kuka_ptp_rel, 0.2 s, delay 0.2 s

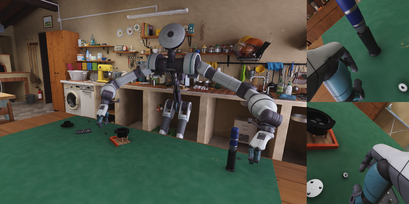R joints 58 56 -50 106 43 -56 31, 712 -287 53, 0 -1 -100, 97 25 0, 24, tips 24 27 133, 25 89 135, 8 54 93. L joints 42 67 -22 66 94 -49 -39, 675 734 42, 0 0 -100, -97 26 0, 11, tips 24 -36 133, 26 -81 135, 8 -54 93. Torso joints 480. Base. Camera 1669 665 531, -86 -46 -21, -48 88 2

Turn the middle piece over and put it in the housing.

R: PTP_REL {A1 -1.35, A2 -0.76, A3 0.70, A4 2.12, A5 -4.54, A6 -3.17, A7 6.51}
R: GRIP(10.3)
R: SET_thumb({thumb_x 1.9, thumb_y 10.5, thumb_z -3.0})
R: SET_index({index_x 2.0, index_y -10.6, index_z -4.0})
R: SET_middle({middle_x 1.0, middle_y -1.0, middle_z -4.1})
L: PTP_REL {A1 0.04, A2 -0.04, A3 0.00, A4 -0.07, A5 0.00, A6 -0.03, A7 -0.05}
L: GRIP(11.7)
